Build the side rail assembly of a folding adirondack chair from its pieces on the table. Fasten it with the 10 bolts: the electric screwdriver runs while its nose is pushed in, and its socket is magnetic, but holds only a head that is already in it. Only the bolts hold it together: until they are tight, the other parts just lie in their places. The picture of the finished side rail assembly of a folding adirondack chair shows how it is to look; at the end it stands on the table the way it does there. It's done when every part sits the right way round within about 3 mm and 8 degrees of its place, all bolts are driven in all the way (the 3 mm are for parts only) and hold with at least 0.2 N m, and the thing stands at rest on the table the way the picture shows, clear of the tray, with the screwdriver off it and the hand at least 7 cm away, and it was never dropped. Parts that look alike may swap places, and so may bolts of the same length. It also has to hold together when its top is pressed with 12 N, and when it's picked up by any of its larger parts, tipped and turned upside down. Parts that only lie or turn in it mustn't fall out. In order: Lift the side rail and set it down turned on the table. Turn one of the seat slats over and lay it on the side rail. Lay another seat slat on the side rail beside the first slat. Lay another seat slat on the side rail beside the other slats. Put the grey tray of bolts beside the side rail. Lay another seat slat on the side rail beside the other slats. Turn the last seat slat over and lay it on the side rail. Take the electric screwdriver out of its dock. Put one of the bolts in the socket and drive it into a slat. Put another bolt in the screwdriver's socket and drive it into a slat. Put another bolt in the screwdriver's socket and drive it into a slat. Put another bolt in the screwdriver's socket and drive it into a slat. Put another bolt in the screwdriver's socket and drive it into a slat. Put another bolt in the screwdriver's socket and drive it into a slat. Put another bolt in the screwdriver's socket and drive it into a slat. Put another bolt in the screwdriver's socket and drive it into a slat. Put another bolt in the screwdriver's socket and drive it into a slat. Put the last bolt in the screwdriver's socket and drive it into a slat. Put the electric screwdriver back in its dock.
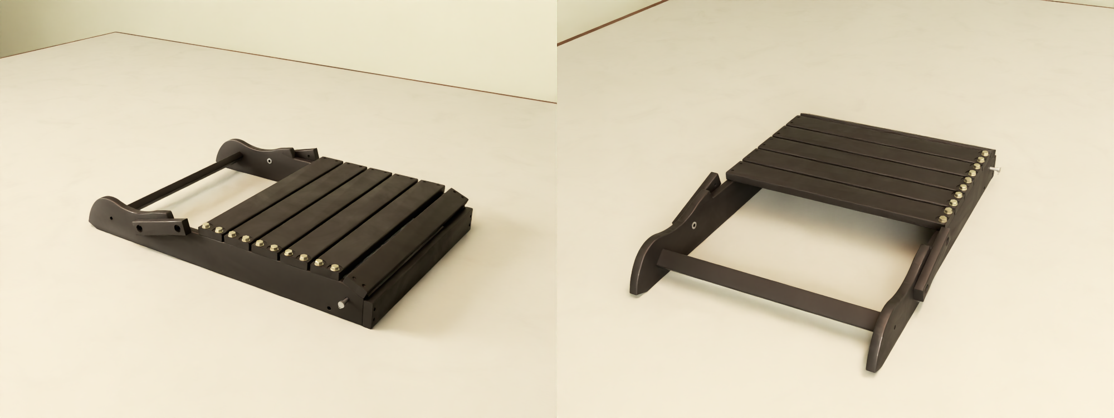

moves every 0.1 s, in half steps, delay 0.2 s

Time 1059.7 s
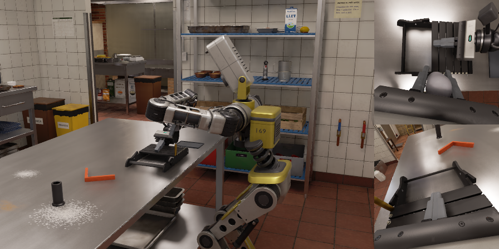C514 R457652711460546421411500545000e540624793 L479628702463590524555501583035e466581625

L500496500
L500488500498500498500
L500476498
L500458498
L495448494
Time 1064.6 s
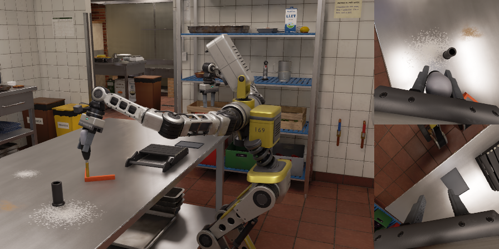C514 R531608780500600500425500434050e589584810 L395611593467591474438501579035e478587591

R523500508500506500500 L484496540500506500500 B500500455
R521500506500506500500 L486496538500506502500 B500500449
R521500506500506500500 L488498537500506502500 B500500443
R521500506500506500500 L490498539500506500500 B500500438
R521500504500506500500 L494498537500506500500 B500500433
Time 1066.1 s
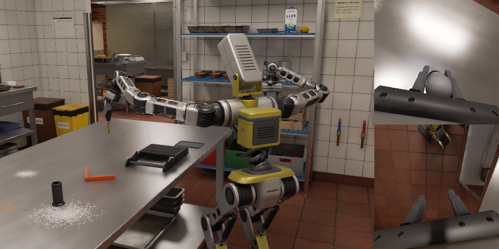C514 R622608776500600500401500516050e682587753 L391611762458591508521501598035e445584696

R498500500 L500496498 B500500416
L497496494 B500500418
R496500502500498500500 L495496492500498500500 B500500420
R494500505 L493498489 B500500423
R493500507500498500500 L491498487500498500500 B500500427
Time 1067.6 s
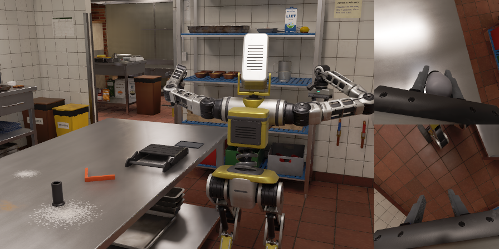C514 R668608729500600500429500571050e701584673 L473611853472591532575500566035e476586769

R488500521500494500500 L461498476500494500500 B500500492
R490500519500494500500 L461498476500492500500 B496500497
R490500517500494500500 L468498479500494500500 B485500500
R493500511 L476498484500496500500 B470500501
R494498505502498498500 L485496488 B456500501
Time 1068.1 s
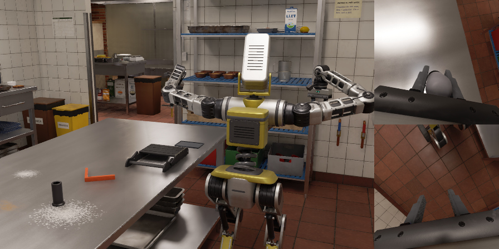C514 R666609730499600499428500569050e700582673 L467611848471591530573501568035e472588765

B447500501
B443500501
L502496498 B444500500
B450500500
B462500501
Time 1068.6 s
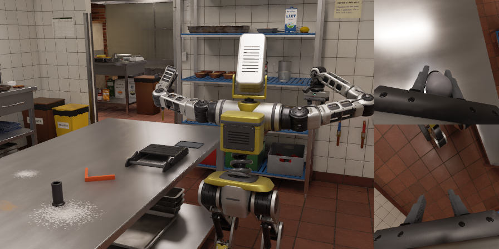C514 R654608706500600500427500568050e689582650 L454611821470591530572500569035e460588739

L500500502 B477500501
hold
R500502504 L498500500500498500500 B500500505
R497500508498498502500 L489498493500496500500 B502500512
R492498515500494500500 L474498481500494500500 B500500521
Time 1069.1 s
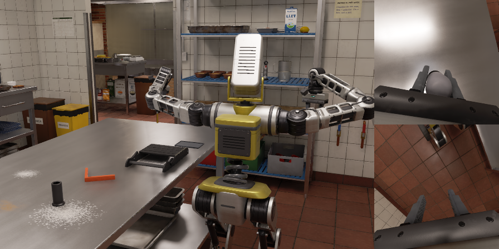C514 R649608696500600500426500568050e685582640 L449611810470591530572500570035e455588728

R488500519500492500500 L463498474500494500500 B499500528
R486502522500494500500 L461498470500494500500 B499500536
R484500520500494500500 L463498470500494500500 B500500543
R484500520500494500500 L464498468500494500500 B500500550
R484500518500492500500 L466498467500492500500 B500500556
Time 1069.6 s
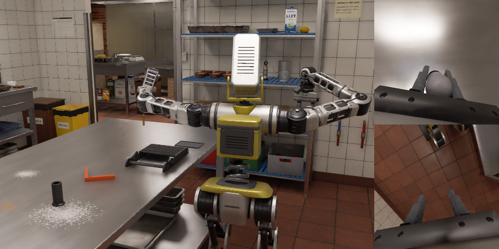C514 R640608711500600500416500554050e683581661 L422611790465590525559500581035e443590710

R484500516500492500500 L470498467500492500500 B500500562
R486498516 L477498470500494500500 B500500567
R485500514500496500500 L479498472500496500500 B500500572
R485500510502494500500 L483498472500496500500 B500500576
R487500507 L485498473500496500500 B500500579
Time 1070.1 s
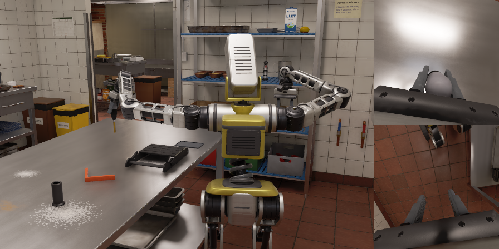C514 R617608732500600499404500528050e672580695 L386611746460590514533500594035e428591676

R491500507500496500500 L489498477500496500500 B500500582
R492500505 L494496481 B500500584
R492500503500498500500 L497496486500498500500 B500500585
R494500501 L499498490 B500500585
L499498494 B500500584
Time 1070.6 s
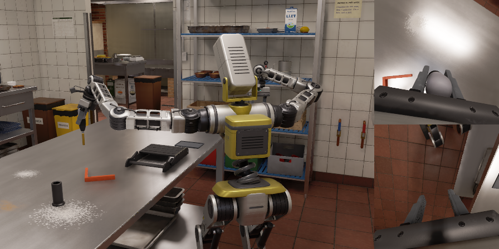C514 R584608748500600500400500494050e649579730 L362611684458591500500500600035e425592633

B500500583
R504500500 L500498504 B500500582
L501498508 B500500580
R508500499 L501498514 B500500576
R510500501500502500500 L500498518500502500500 B500500571
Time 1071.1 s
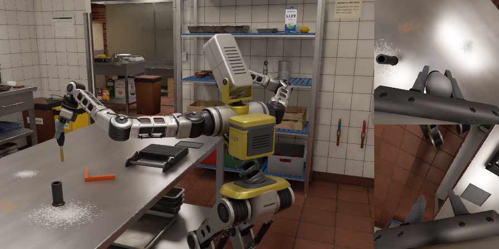C514 R552608751500600500407500464050e619579754 L359611623460591487470500595035e435592593

R514500502500504500500 L497498525500504500500 B500500566
R516500502500504500500 L495498529500504500500 B500500562
R516500502500504502500 L493498531498504500500 B500500556
R519500504500506502500 L491498531500506500500 B500500550
R521500506500506500500 L490496537500506500500 B500500542
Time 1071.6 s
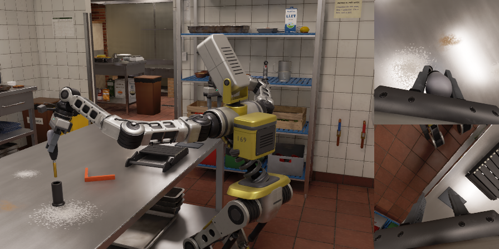C514 R530608748500600500416500445050e594580766 L368611583463591478450500587035e449591569

R523500506500506500500 L488496539500506500500 B500500535
R523500508500506500500 L485498544500506500500 B500500528
R523500508500508500500 L485498544500506500500 B500500521
R525500507500508500500 L483498546500508500500 B500500513
R527500509500506500500 L483498546500508500500
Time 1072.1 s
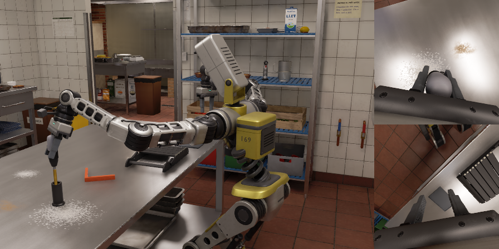C514 R523608746500600500420500440050e585581769 L373611570465591476444500583035e454590561

R525500509500506500500 L485496544500506500500e486486524
R521500506500506500500 L488496537500506500500
R512500503 L492496521
R506498501 L497498510
R502500502
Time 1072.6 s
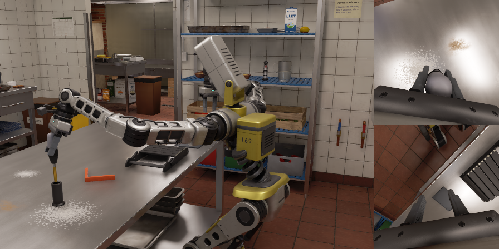C514 R527608747500600500417500444050e589583769 L370611579464591478449501586035e452588566

hold
hold
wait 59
L500498504
L499500508
L498504514500502500500
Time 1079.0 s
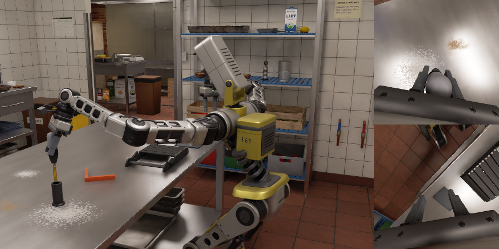C514 R528608747500600500417500444050e589584769 L370611579464591478448500586035e452587566

L496510519
L496518519500504500500
L496526519
L497532510
L498538504
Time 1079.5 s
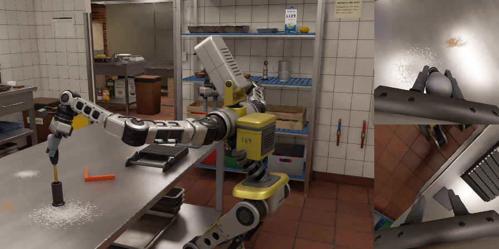C514 R528608747500600500417500444050e589584769 L369615583464591479450501587035e451588567

L500542500
L502546500
L502544502
L502540500
L502532500
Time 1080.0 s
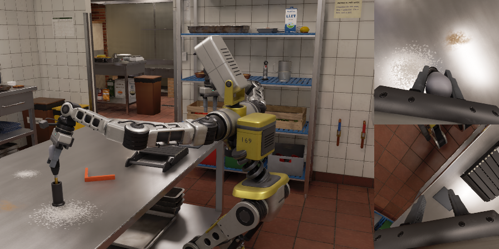C514 R528608747500600500417500444050e589584769 L368627584464591479450501587035e452592565

L502524500
L500518502
L500512502
L500508500
L502506500
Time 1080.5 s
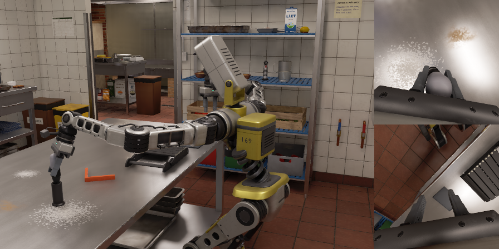C514 R528608747500600500417500444050e589584769 L368634584464591479450501587035e452594564

L502506500
hold
L500500500500500500500
hold
hold
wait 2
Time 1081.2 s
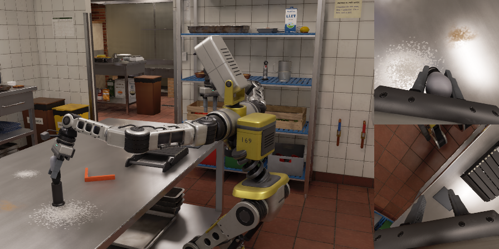C514 R528608747500600500417500444050e589584769 L368635584463591478450501587035e453594564

L500500502500500500536
hold
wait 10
L502498500
L506488501
L511474505
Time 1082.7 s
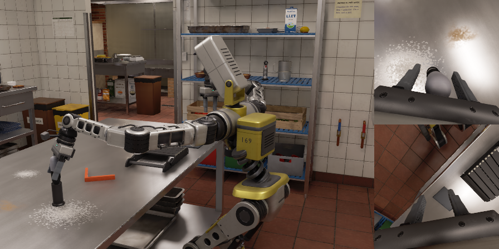C514 R528608747500600500417500444050e589584769 L368635584463591478450501587071e452594564

L517454512
L526436517
L532422521
L534416520
L532420519
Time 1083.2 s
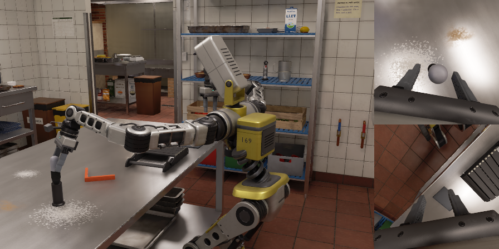C514 R528608747500600500417500444050e589584769 L373624587463590479450500587071e453592563

L526434515
L519454510
L511472505
L504486502
hold
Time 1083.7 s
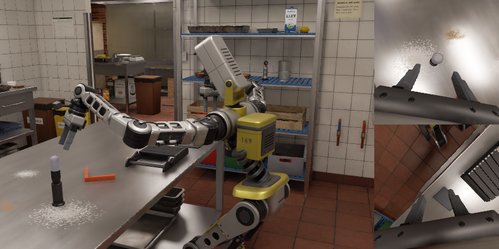C514 R528608748500600500417500444050e589584769 L380607591463590479450500587071e453588564

hold
hold
hold
hold
hold
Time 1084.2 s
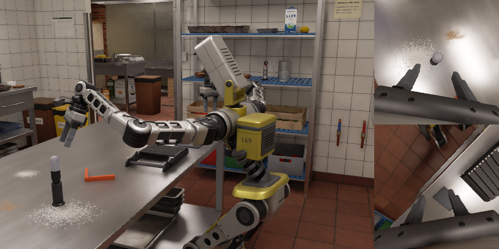C514 R528608747500600500417500444050e589584769 L380606591463591478450500587071e453588565

hold
hold
hold
hold
hold
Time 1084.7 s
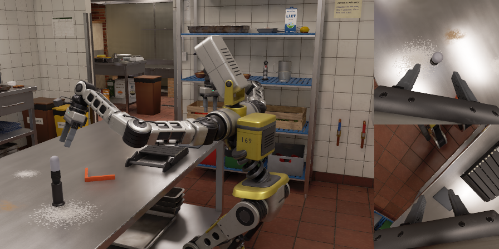C514 R528608747500600500417500444050e589584769 L380606591463591478450501587071e453588565

done
